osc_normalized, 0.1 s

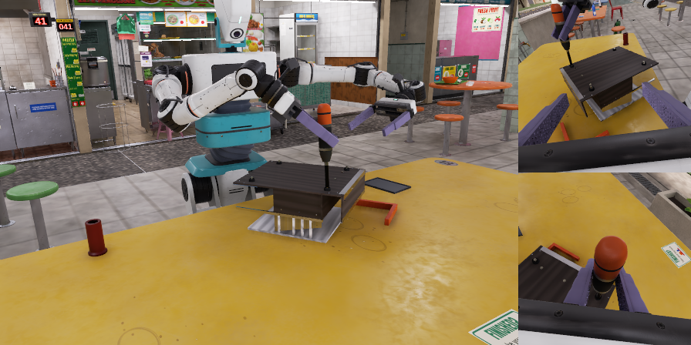R 686 35 271, 39 67 -64, 88 -47 5, 34. L 485 301 239, 20 -91 -36, -98 -21 0, 128. Base. Camera 1559 -531 500, -88 37 -29, 39 92 -4

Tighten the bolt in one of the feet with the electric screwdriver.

[0.010, 0.005, -0.001, 0.001, 0.014, 0.002, 1.00, 0.000, 0.000, 0.000, 0.000, 0.000, 0.000, -1.00, 0.000, 0.000, 0.000]
